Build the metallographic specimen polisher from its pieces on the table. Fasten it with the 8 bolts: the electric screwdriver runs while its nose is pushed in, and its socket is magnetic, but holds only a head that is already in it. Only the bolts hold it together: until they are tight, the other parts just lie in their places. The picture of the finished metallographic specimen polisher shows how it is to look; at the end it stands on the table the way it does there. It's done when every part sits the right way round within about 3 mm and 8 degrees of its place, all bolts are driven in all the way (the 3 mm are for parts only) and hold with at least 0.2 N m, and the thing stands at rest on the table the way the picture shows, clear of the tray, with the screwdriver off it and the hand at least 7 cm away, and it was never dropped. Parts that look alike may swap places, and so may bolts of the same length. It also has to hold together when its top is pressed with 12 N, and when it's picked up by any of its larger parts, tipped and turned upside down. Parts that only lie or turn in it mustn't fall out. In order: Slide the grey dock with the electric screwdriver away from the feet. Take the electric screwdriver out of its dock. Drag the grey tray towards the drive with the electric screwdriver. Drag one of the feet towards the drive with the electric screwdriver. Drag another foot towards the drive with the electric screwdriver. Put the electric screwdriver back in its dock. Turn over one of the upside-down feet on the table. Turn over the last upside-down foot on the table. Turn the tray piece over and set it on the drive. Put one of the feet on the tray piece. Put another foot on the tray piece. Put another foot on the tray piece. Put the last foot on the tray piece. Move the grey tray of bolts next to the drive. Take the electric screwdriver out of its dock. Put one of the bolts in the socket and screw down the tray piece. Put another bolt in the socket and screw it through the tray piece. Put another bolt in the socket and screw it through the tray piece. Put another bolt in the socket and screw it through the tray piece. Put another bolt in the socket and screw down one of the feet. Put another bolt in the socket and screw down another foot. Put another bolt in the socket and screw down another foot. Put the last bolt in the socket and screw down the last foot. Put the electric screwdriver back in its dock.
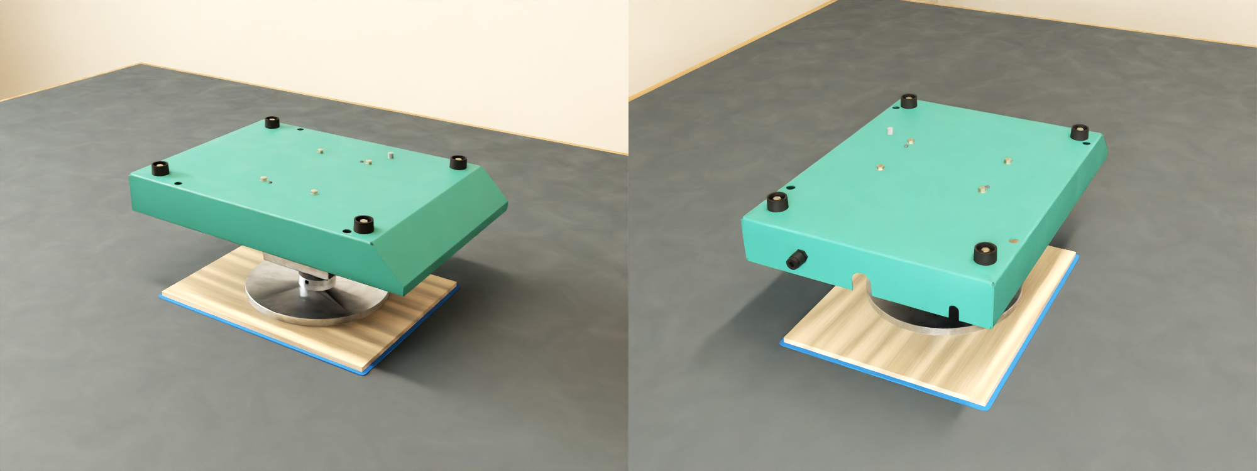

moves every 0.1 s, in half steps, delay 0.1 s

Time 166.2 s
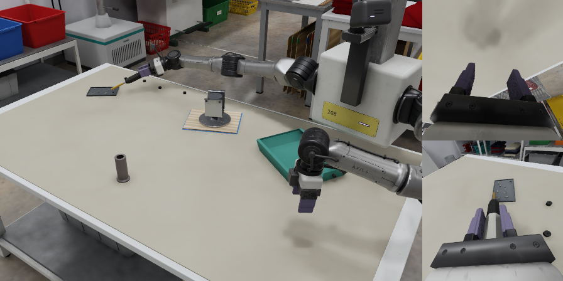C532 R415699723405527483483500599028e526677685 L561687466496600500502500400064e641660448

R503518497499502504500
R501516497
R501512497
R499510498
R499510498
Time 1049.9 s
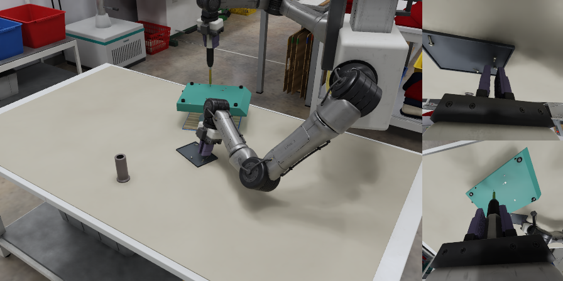C532 R503645663506599509583500444028e572608696 L494719573475595482558500419012e538696509

hold
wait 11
R500500500 L498502501500498500500
R499508503 L500510500500492500500
R499514504 L502518499499488498500
R499514504 L502518499501490497500
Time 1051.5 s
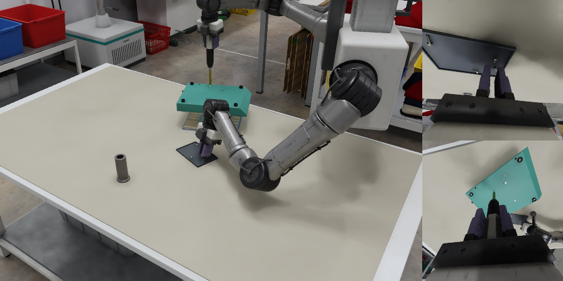C532 R503647663506599509583500444028e572609696 L494720572475595481561500421012e539696510

R501510502 L500514500502494499500
R498506501 L498510501
R498504501 L498508501
R498502501
L500502500500500500494
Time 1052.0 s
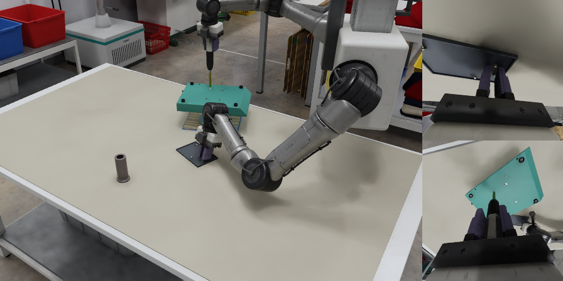C532 R503649663506599509583500444028e572610696 L494723573477595480564500423012e540697510

R500502500
hold
R499504498
hold
R499504498 L499500498500500500497
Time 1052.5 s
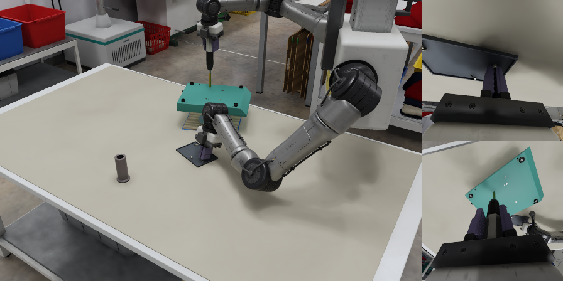C532 R503650663506599509583500444028e572610696 L494723573477595480564500423003e540697510

hold
hold
L500500500500500500514
R500498500 L500500500500500500504
hold
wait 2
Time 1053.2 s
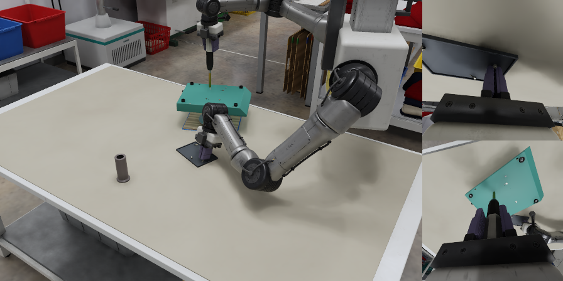C532 R503649663506599509583500444028e572610696 L494723572477595480564500423006e540697510

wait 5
R500502500
R502504499
R504508501 L500502500
hold
hold
